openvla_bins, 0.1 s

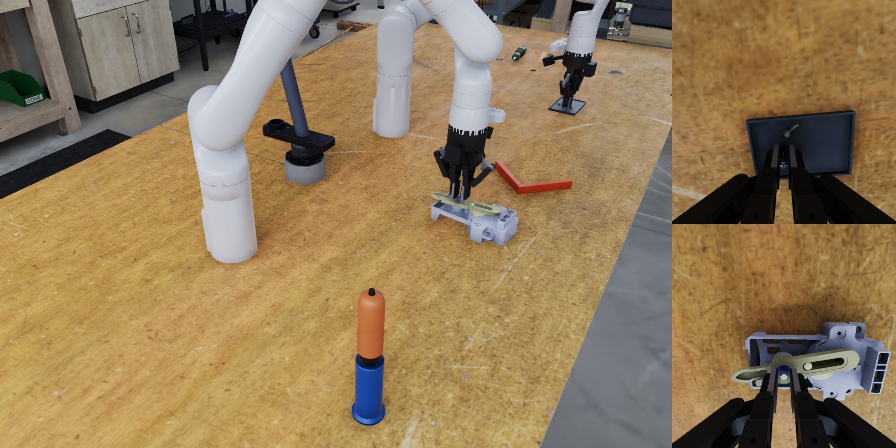R 259 -75 1211, 2 82 57, 78 35 -53, 14. L 687 -369 1722, 1 83 56, 67 -42 62, 8. Camera 692, -1 -83 -56

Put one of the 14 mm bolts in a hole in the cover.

128 125 126 128 128 128 69 128 129 128 128 128 128 27
